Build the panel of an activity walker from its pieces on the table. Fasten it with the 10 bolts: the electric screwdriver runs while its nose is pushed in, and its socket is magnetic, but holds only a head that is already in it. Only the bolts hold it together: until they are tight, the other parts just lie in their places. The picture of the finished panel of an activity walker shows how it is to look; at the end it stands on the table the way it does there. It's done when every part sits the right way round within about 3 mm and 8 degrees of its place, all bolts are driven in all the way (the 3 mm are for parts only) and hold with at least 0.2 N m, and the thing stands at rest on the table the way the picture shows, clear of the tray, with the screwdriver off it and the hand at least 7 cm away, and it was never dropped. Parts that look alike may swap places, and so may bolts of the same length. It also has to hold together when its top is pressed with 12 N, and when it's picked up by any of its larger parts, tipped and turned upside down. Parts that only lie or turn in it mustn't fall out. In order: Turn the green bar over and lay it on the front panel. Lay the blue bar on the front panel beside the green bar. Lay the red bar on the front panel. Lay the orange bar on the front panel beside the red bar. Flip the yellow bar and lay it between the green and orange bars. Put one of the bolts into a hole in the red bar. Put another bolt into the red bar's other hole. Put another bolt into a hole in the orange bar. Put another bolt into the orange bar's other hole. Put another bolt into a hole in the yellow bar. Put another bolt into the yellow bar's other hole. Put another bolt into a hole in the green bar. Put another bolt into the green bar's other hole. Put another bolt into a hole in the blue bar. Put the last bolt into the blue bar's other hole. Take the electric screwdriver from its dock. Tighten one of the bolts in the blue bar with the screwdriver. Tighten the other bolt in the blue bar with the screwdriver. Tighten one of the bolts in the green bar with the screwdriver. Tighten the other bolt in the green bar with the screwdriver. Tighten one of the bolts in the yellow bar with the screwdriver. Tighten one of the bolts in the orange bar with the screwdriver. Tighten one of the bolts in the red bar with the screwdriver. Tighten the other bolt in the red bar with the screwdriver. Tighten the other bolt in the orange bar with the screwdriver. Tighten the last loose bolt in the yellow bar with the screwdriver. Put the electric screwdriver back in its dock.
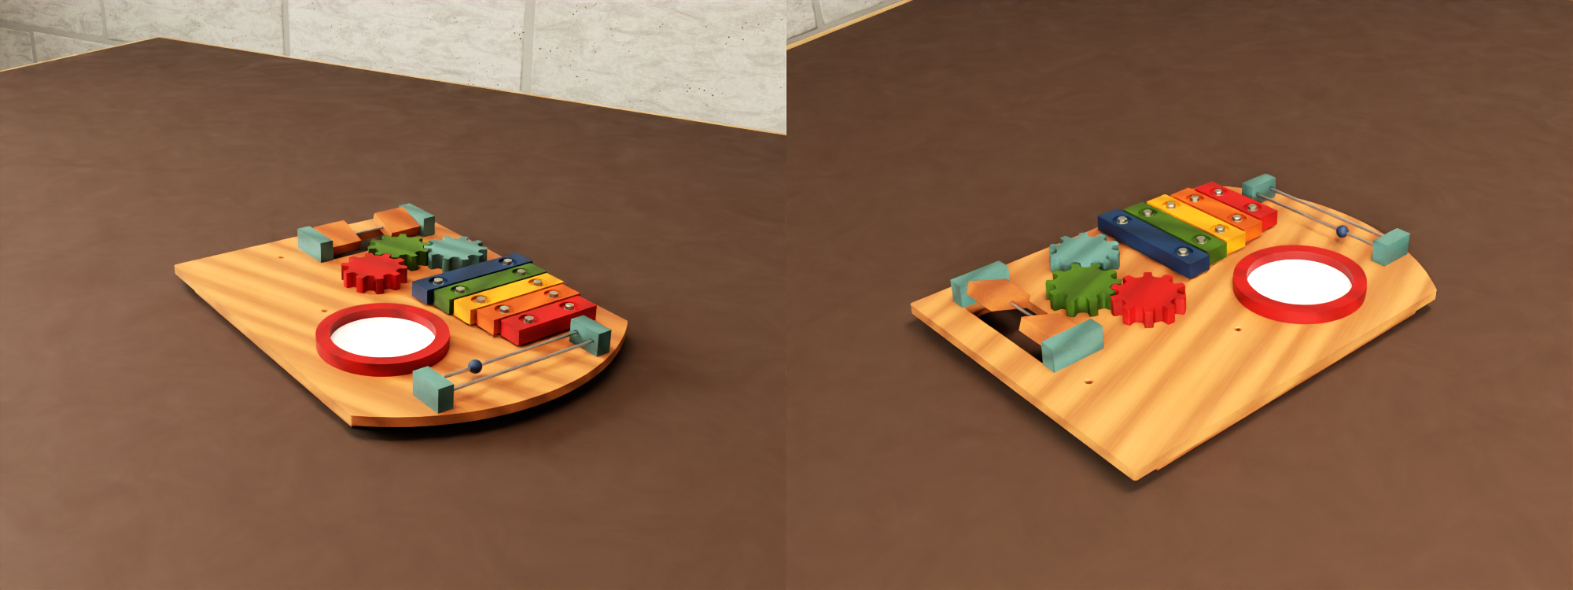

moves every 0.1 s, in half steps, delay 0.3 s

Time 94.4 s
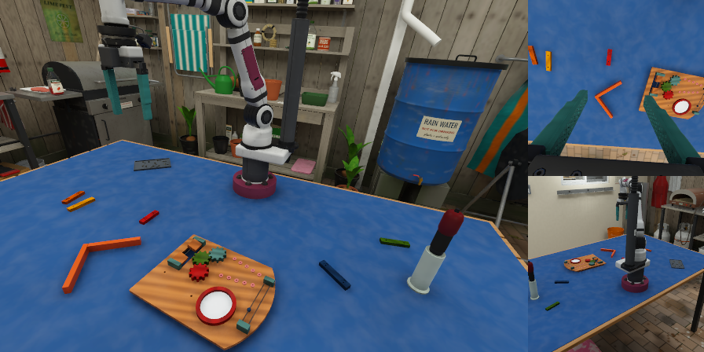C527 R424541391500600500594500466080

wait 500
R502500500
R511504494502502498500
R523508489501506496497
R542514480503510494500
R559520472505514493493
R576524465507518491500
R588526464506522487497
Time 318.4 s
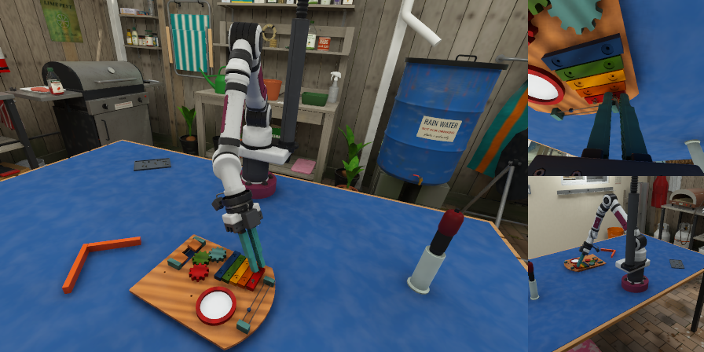C527 R504613348534589469573497569010

hold
hold
hold
hold
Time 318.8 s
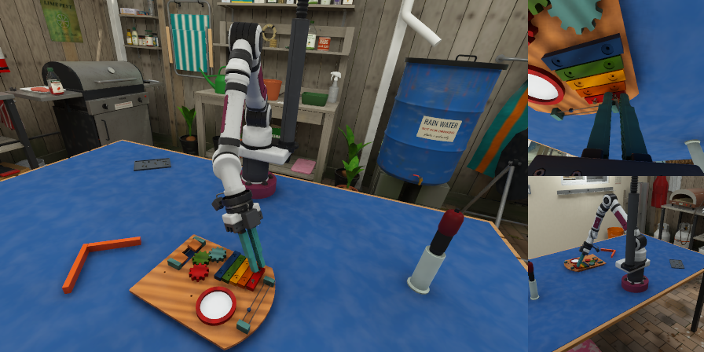C527 R504613348534589469573497569010

hold
hold
hold
hold
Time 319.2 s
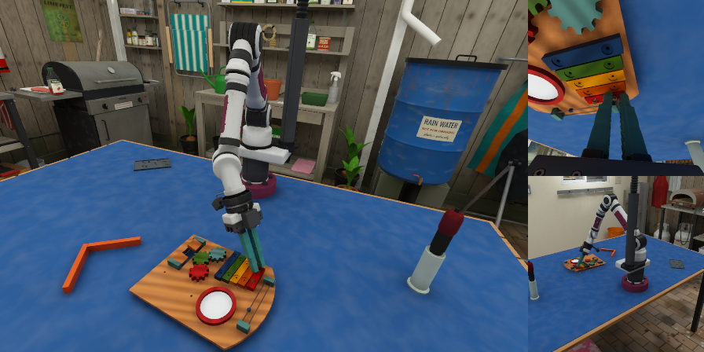C527 R504613348534589469573497569010

hold
hold
hold
hold
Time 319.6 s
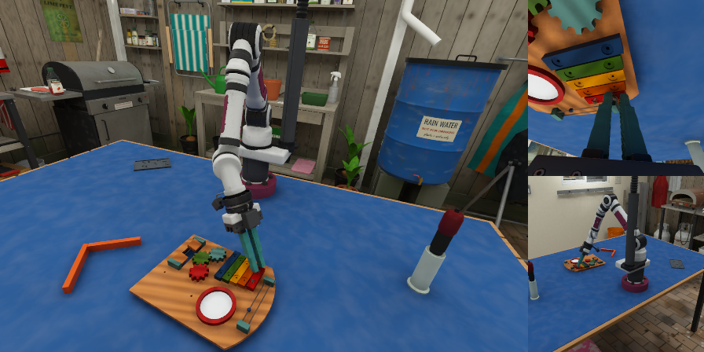C527 R504613348534589469573497569010

hold
hold
hold
hold
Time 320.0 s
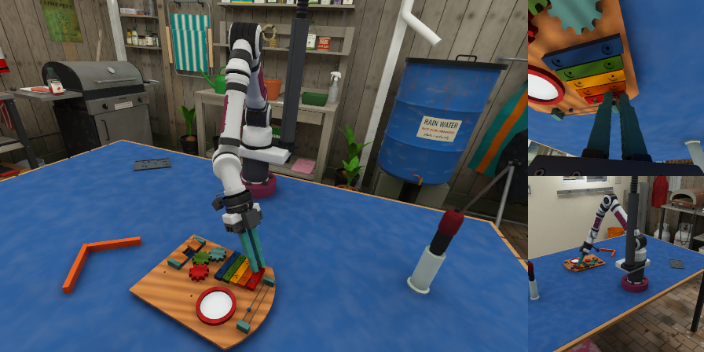C527 R504613348534589469573497569010

hold
hold
hold
hold
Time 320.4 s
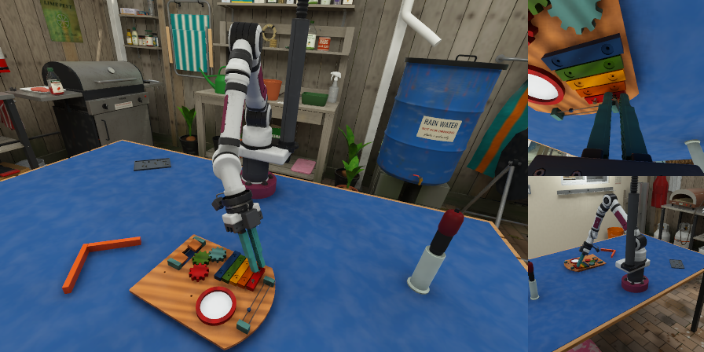C527 R504613348534589469573497569010

hold
hold
hold
hold
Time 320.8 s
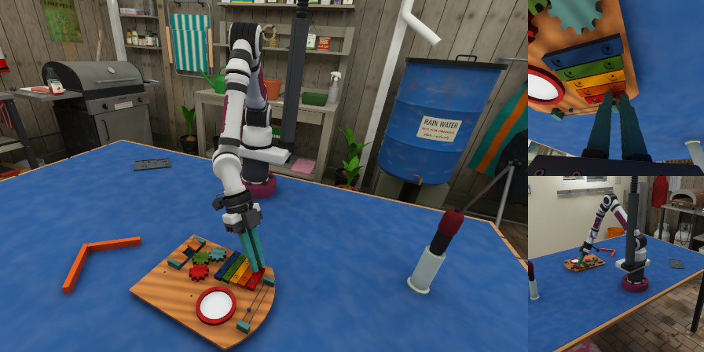C527 R504613348534589469573497569010

hold
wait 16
R500496502
R498490502
R490480503502504498500
